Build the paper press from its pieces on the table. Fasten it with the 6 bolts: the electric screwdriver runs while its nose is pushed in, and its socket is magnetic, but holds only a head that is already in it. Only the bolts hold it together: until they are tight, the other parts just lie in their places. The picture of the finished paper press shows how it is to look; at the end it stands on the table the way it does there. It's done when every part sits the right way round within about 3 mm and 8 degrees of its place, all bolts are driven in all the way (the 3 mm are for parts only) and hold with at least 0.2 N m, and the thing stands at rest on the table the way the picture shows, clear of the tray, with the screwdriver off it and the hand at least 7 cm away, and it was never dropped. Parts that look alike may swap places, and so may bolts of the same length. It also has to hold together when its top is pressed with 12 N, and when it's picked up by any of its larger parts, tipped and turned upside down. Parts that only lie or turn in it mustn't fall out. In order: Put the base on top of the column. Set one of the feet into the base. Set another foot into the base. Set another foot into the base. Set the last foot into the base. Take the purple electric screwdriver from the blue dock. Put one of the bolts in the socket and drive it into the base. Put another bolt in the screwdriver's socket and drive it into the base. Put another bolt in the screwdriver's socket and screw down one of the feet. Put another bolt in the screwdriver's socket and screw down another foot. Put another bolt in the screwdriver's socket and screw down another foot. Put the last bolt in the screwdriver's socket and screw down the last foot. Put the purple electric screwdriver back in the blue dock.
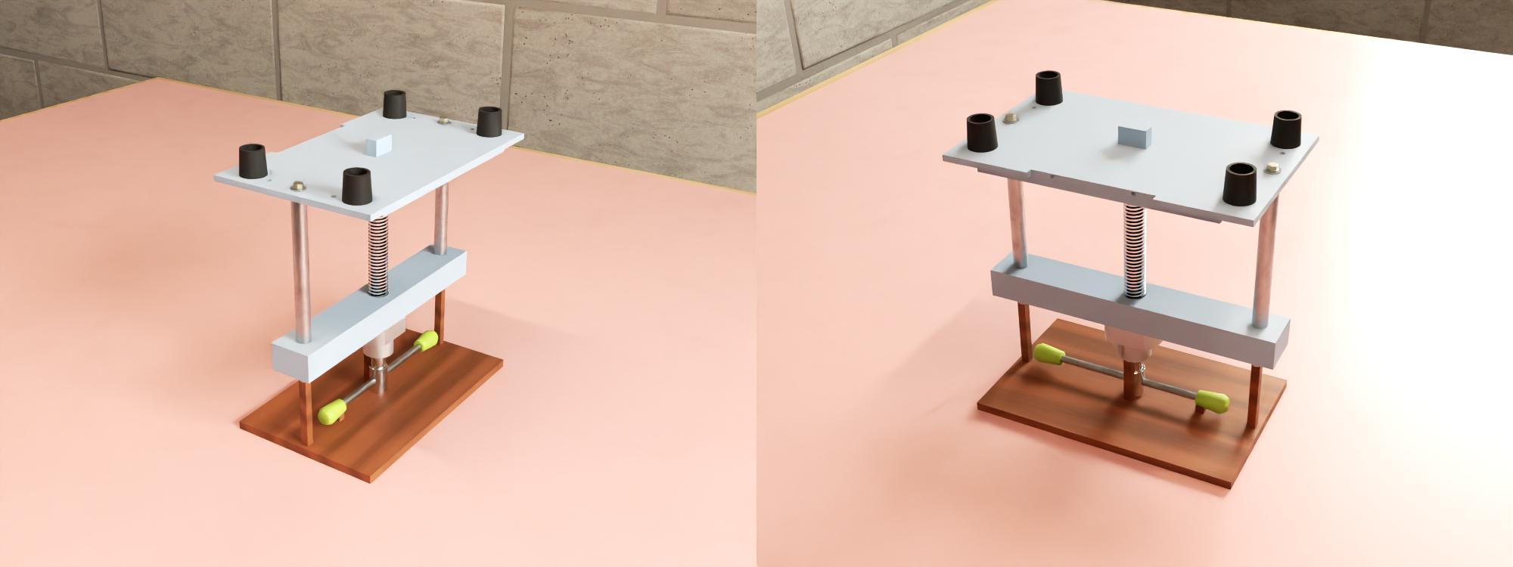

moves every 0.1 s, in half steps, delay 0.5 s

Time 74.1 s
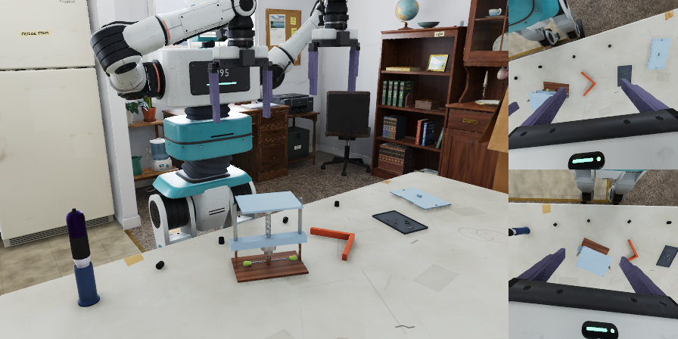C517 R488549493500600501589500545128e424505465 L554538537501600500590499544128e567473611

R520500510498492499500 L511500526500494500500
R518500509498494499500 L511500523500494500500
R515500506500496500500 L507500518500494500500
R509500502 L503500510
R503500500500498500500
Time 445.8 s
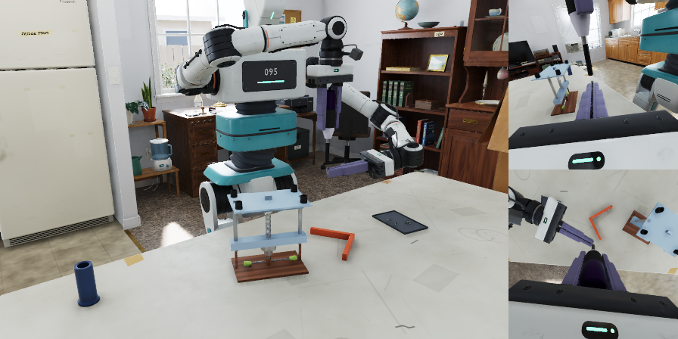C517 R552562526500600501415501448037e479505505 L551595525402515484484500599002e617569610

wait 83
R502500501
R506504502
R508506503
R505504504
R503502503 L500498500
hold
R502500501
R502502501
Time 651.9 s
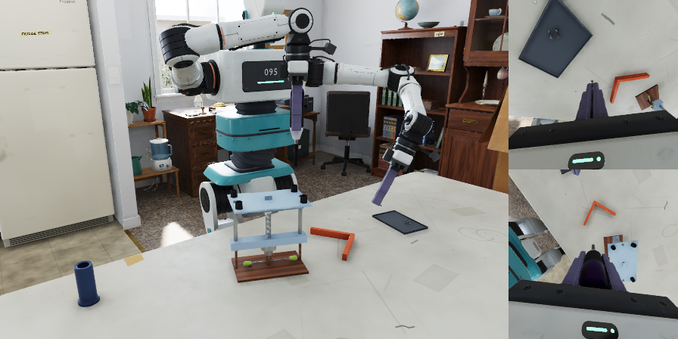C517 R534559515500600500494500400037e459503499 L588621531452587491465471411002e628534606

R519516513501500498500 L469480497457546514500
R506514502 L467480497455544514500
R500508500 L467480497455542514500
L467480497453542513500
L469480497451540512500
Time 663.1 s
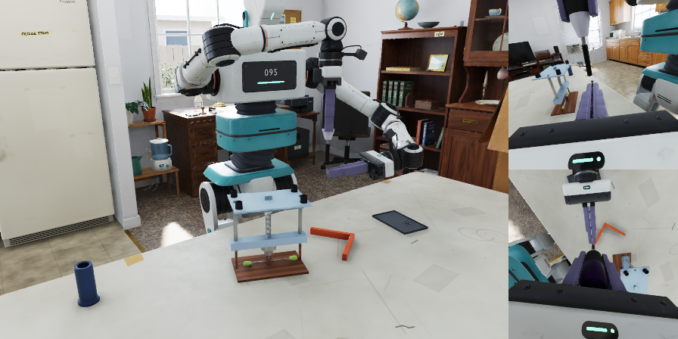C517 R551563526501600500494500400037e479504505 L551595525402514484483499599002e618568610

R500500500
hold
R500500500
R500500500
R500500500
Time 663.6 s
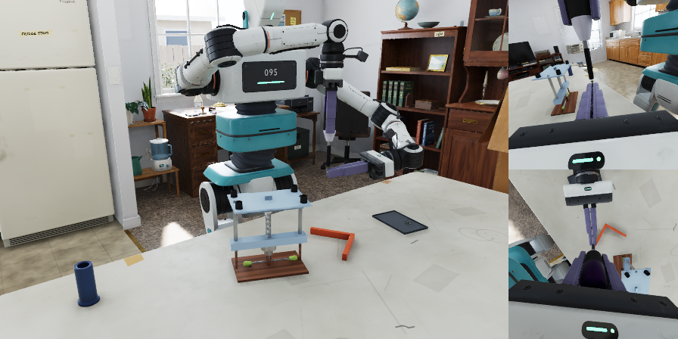C517 R552564527501600500494500400037e480505505 L551595525402514484483499599002e618568610

R500500500
hold
hold
R499500502
hold
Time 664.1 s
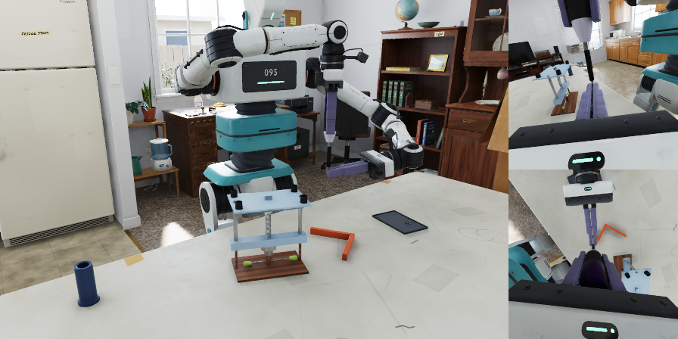C517 R552565527501600500494500400037e480505505 L551595525402514484483499599002e618568610

hold
hold
hold
hold
hold
hold
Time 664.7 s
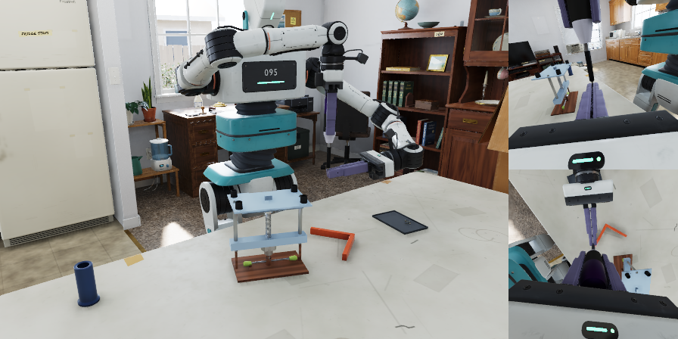C517 R552565527501600500494500400037e480505505 L551595525402514484483499599002e618568610

hold
hold
hold
hold
hold
hold
hold
hold
R500500500
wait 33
R500500500500484500500
R500500500500462500500e500500500
R501500498500450500500
R501498498500448500500
R500500500500446500500
R500500500500446500500
R500498500500446500500
R502498501500448500500
R502498501500448500500
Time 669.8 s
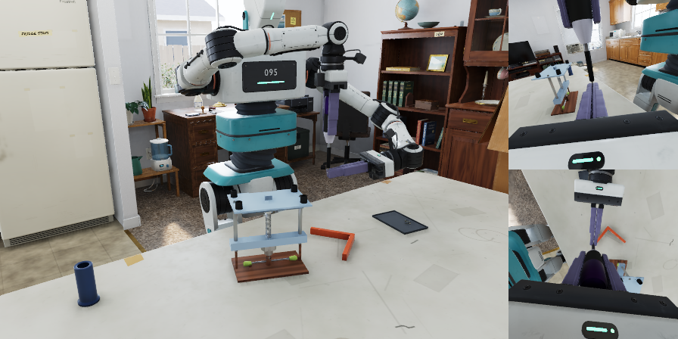C517 R552565527500600501527501404037e480506505 L551595525402514483483499599001e618568610

R500498500500446500500
R500498500501446498500
R500498500501448498500
R500498500500464500500
hold
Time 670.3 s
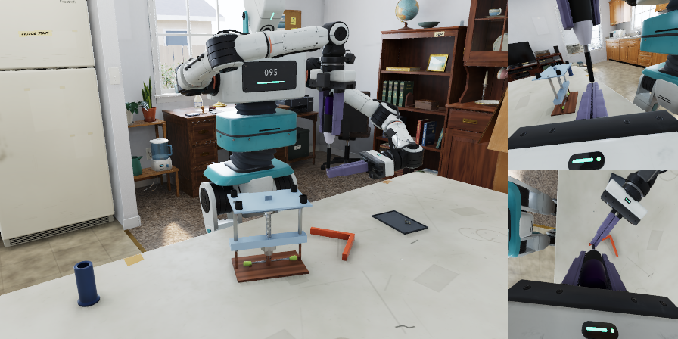C517 R551565526500600501567501426037e481508505 L551595525402514484483499599002e618568610

R500498500500498500500
hold
hold
hold
hold
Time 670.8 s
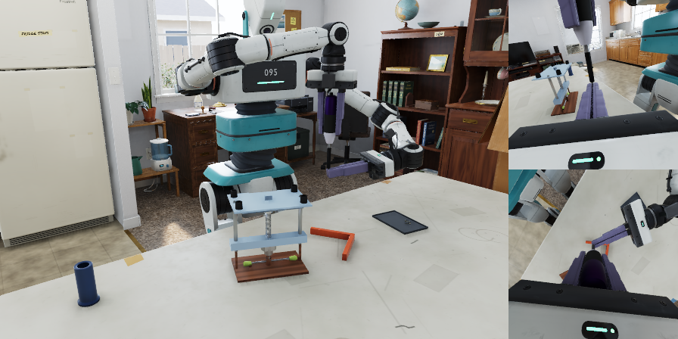C517 R551566526500600501592500460037e481510504 L551595525402514484483499599002e618568610

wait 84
L500500500498500499514
L500500500498500499510
hold
hold
R500496500500498500500
hold
hold
hold
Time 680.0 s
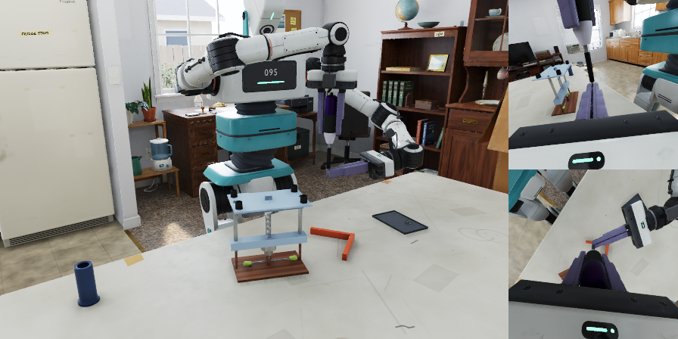C517 R551566526500600501591501460037e481510504 L551595525402514483483500599002e618568610

R496488499500502500500 L512498502
R492472493500506500500 L532496505
R475466474500512500500 L552502508506498494508
R452476449500522500500 L567514509517496483500
R434486434500530500500 L572528507527492471500
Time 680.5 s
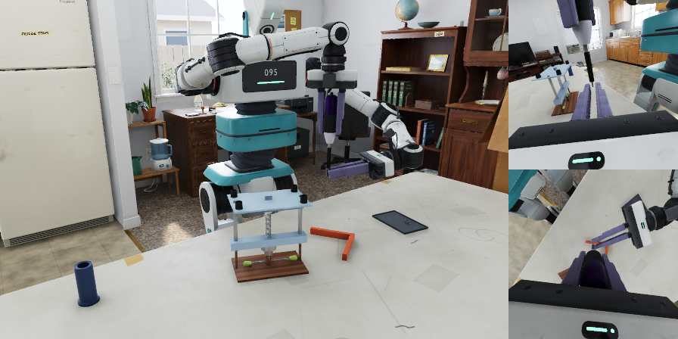C517 R551565526500600501592501460037e481510504 L551595525402514483483500599012e618568610

R428490428500534500500 L570540506537488462500
R427490430500534500500 L565546508539486456500e524446504
R427492430499534502500 L565546508539484456500
R429492430499534502500e425486495 L568546507537482456500
R430490428499532502500e427476502 L567546509535478455500
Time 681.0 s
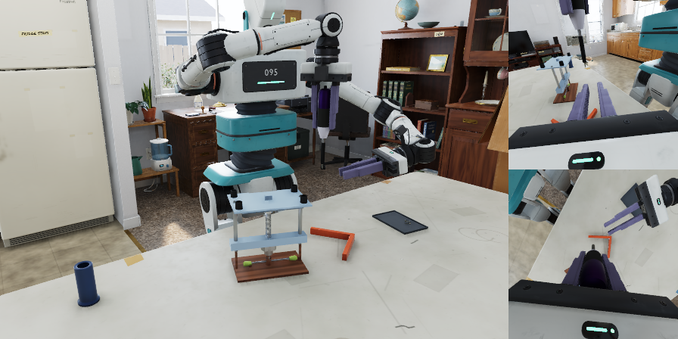C517 R542560516500600501584500446037e471508500 L566598527405527483479491597020e622562612

R430488428500532500500 L569542510533476454500
R430490428500534500500 L571540508531474454500
R430494428499534502500 L570540506529470453500
R430492428497534501500 L572540507525468454500
R430490428498532499500 L573538509523468453500
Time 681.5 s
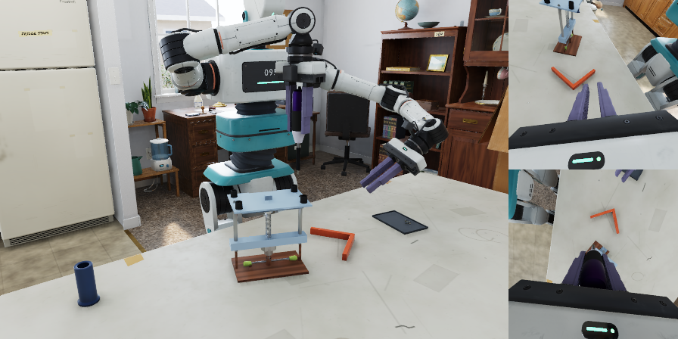C517 R522558497500600501563501422037e450506497 L584611529428568486455470584020e627550613

R429490430500532500500 L571538508521468452500
R430492433499532502500e463498508 L567538509516468455500
R436492435497530501500 L562540509515470459500
R452498451498524499500 L547538506511478470500
R470514470500514500500 L524536504506488483500
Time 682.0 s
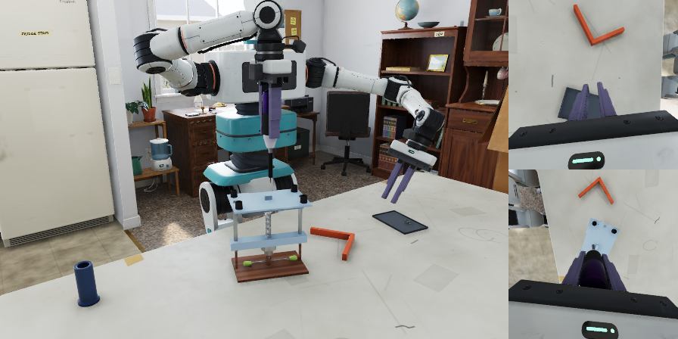C517 R503556477501600501535500406037e434508498 L605622531467594493423478560020e628543611

R488520487499506502500 L509530503
R497514497 L504518501
R499506502 L500510500
R499502502
hold
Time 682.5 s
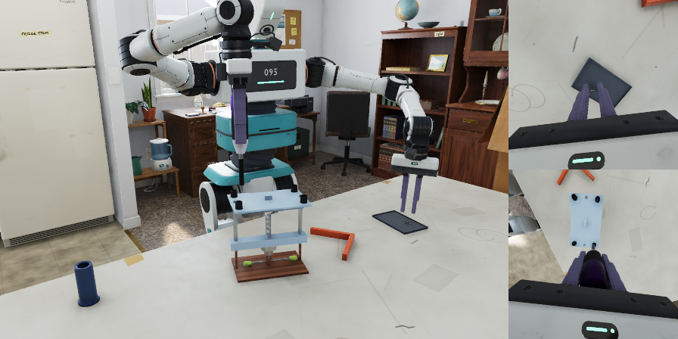C517 R489557462501600501512501401037e427509499 L619633533499600501408499539020e627543605

hold
hold
hold
hold
hold
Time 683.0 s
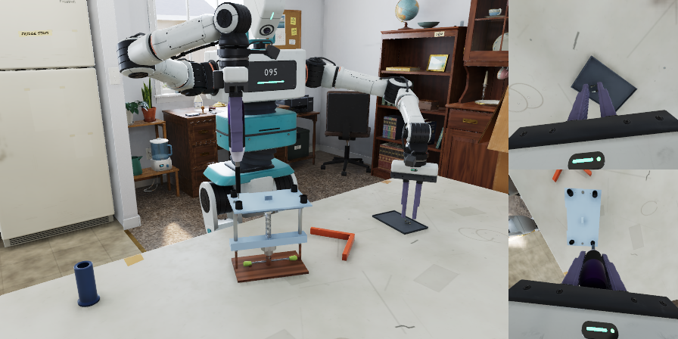C517 R488560462500600500511500401037e426510499 L619635533500600501408499538020e626544604

hold
hold
hold
hold
hold
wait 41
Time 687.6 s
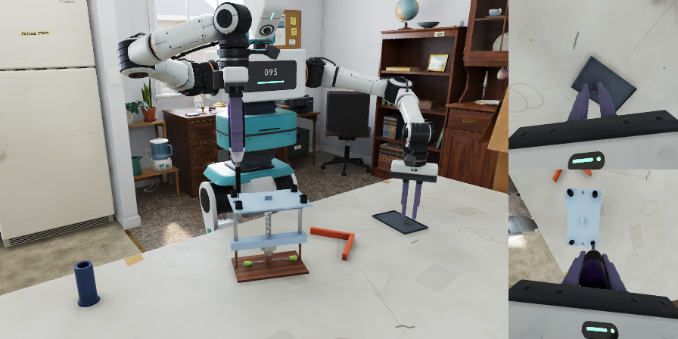C517 R488560462500600500511500401037e426510499 L619635533500600501408499538020e626544604

hold
hold
hold
hold
hold
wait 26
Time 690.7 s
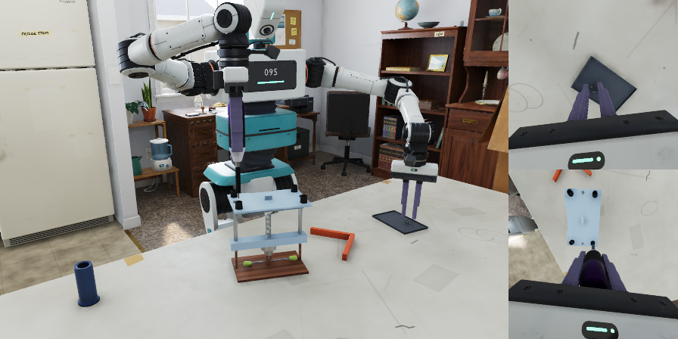C517 R488560462500600500511500401037e426510499 L619635533500600501408499538020e626544604

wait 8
R502502501
R501508503
R499512502
R499512502
R500510500
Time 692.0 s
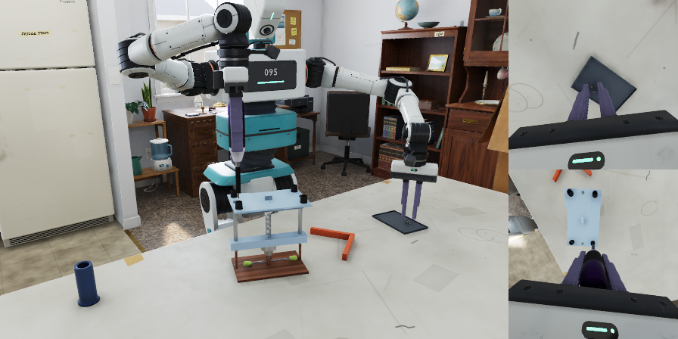C517 R488560462500600500511500401037e426510499 L619635533500600501408499538020e626544604

R500506500
R500504500
R499502502
R499500502
R500500500
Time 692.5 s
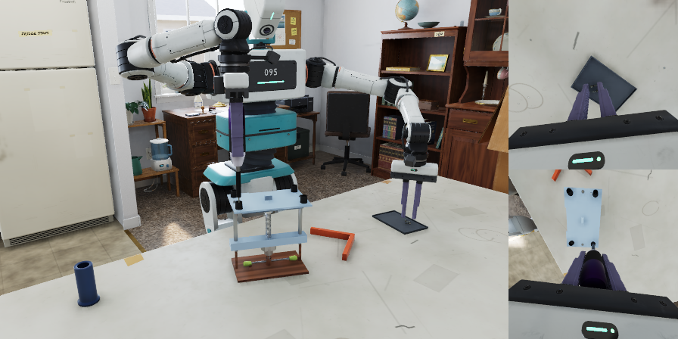C517 R489563462500600500511500401037e426512499 L619635533500600501408499538020e626544604

R500500500
R502500501
R502500501
R502502501
hold
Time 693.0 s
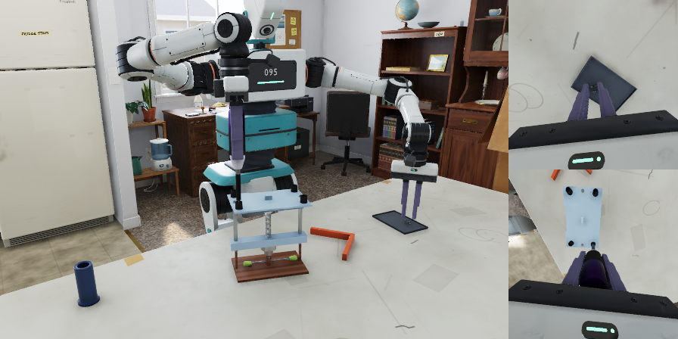C517 R488564462500600500511500401037e425512499 L619635533500600501408499538020e626544604

R500502500
hold
hold
hold
hold
hold
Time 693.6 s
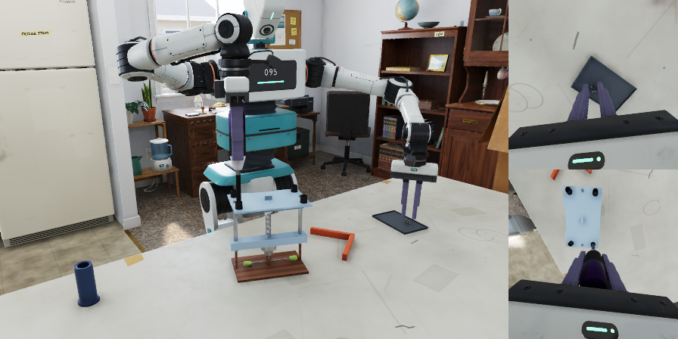C517 R488565462500600500511500401037e426512499 L619635533500600501408499538020e626544604

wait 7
R499498502
R499496502
hold
R500496500
R500498500
R500500500
R500500500
hold
hold
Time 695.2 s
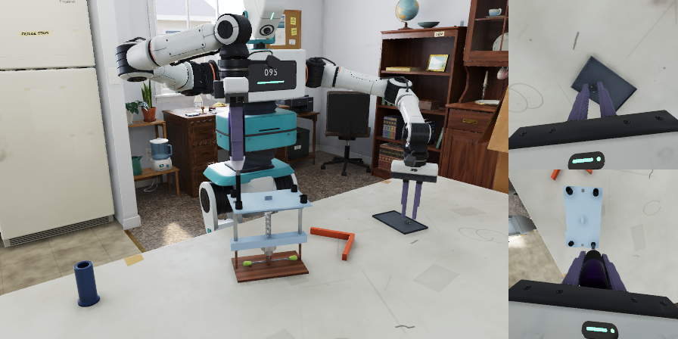C517 R488565463500600500511500401037e425512499 L619635533500600501408499538020e626544604

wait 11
R500500500
R502504501
R502504501
R500502500
R499500502
R499500502
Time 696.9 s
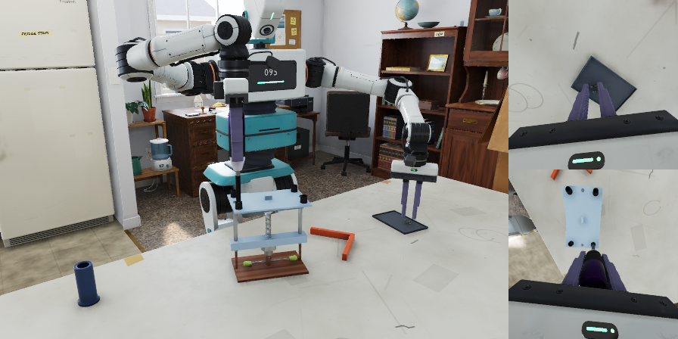C517 R488565462500600500511500401037e425513499 L619635533500600501408499538020e626544604

hold
R500498500
hold
hold
hold
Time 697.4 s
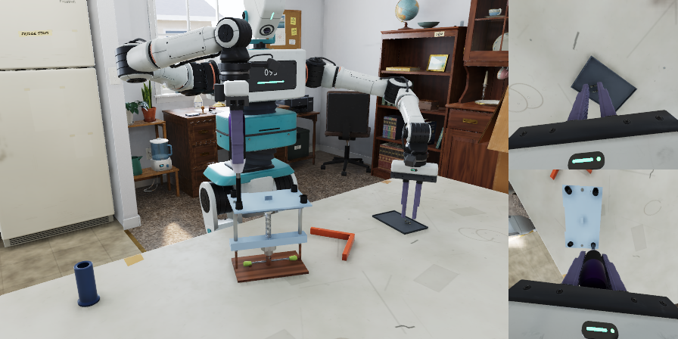C517 R488567463500600500511500401037e425513499 L619635533500600501408499538020e626544604

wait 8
R500500500
R500506500
R500508500
R500510500
R500510500
R500510500
R500512500
L500500500
R500512500
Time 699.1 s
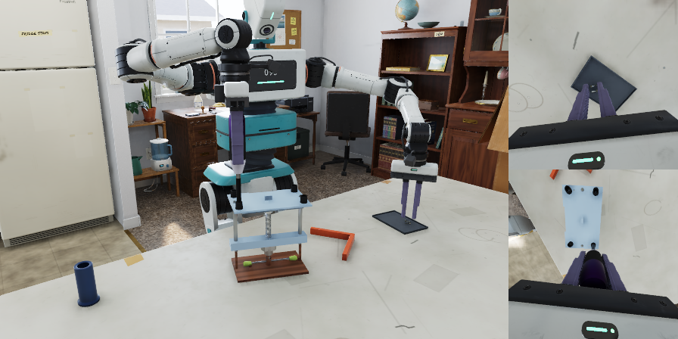C517 R489567463500600500511500401037e425513499 L619635533500600500408499538020e626544604

hold
R500512500
hold
R500512500
R500514500
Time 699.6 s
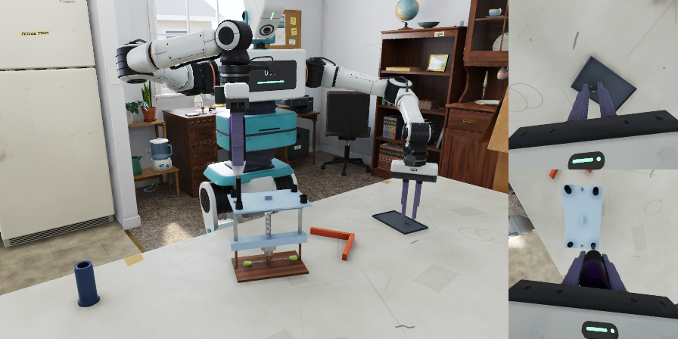C517 R489568463500600500511500401037e425514499 L619635533500600500408499538020e626544604

hold
hold
hold
hold
hold
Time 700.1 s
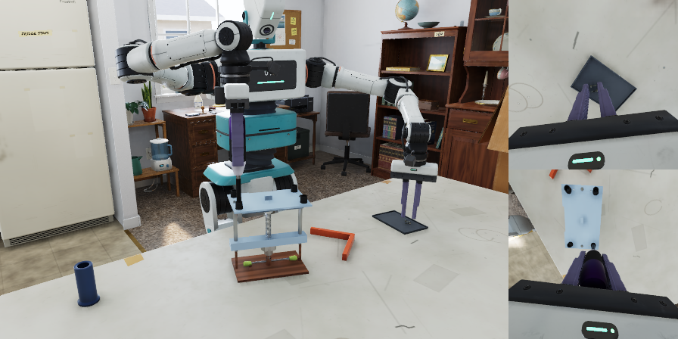C517 R489568463500600500511500401037e425514499 L619635533500600500408499538020e626544604

hold
hold
Re500544494
hold
hold
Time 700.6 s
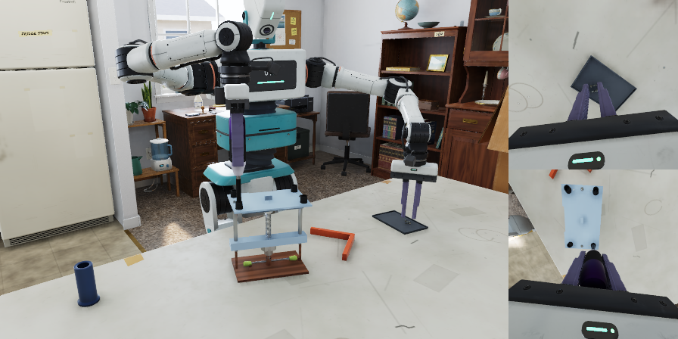C517 R489568463500600500511500401037e425514499 L619635533500600500408499538020e626544604

R500512500
R500512500
hold
R500514500
hold
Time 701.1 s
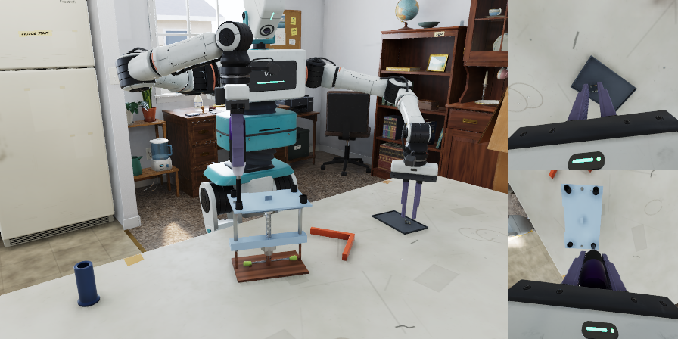C517 R489568463500600500511500401037e425519498 L619635533500600501408499538020e626544604

hold
hold
hold
hold
R500514500
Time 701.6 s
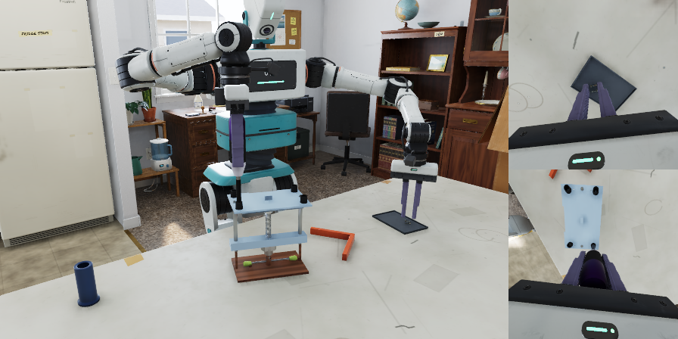C517 R489569463500600500511500401037e425519498 L619635533500600500408499538020e626544604

hold
hold
hold
hold
hold
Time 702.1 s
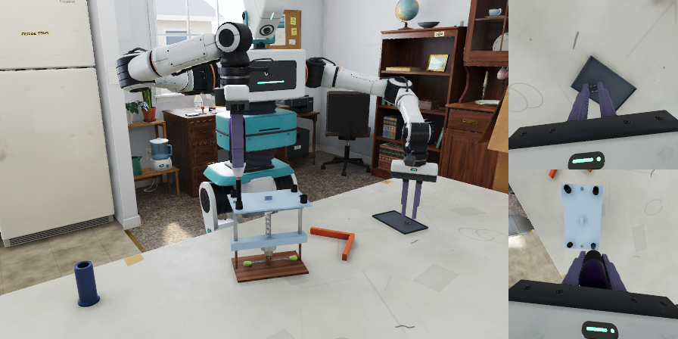C517 R489569463500600500511500401037e425519498 L619635533500600500408499538020e626544604

R500514500
hold
hold
hold
hold
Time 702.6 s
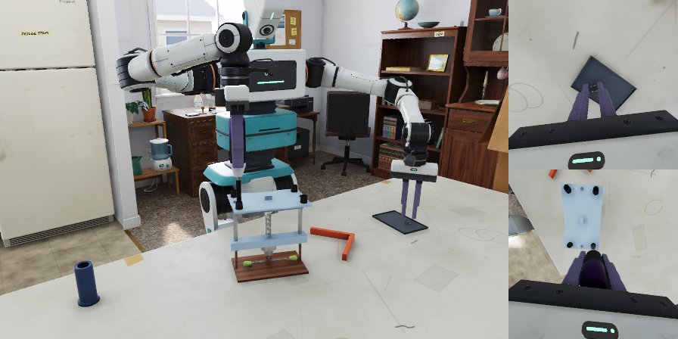C517 R489569463500600500511500401037e425519498 L619635533500600500408499538020e626544604

hold
hold
hold
R500514500
hold
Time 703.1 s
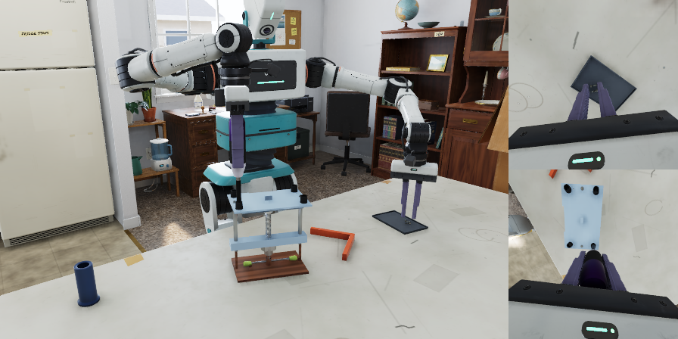C517 R488569463500600500512500401037e425519498 L619635533500600500408499538020e626544604

hold
hold
hold
hold
hold
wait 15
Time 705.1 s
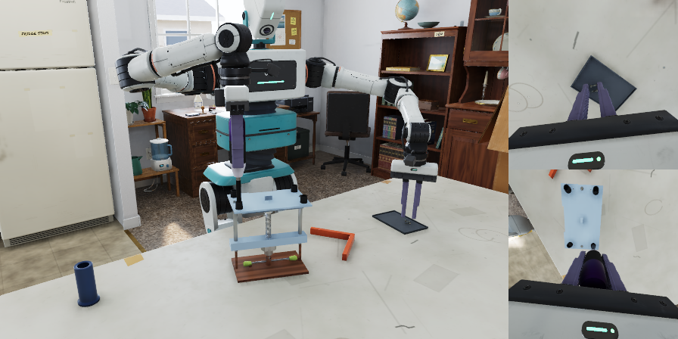C517 R488569463500600500511500401037e425519498 L619635533500600500408499538020e626544604

hold
hold
hold
hold
hold
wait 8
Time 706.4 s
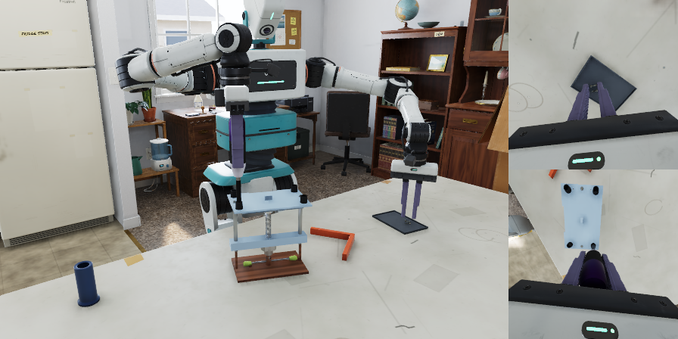C517 R488569463500600500511500401037e425519498 L619635533500600500408499538020e626544604

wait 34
L499510497500498500500
L499526497500494500500
L498530499501492498500
L500524500
L501518498
L501512498
